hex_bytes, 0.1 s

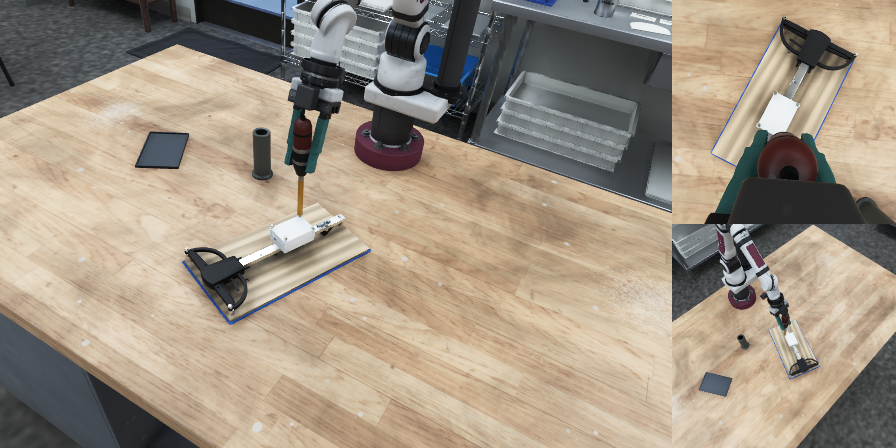R -23 503 739, -17 94 -30, -87 0 49, 32. Camera 1448, 5 66 75, 100 -8 0

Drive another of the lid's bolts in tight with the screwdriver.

8067FA7F6800800800B86
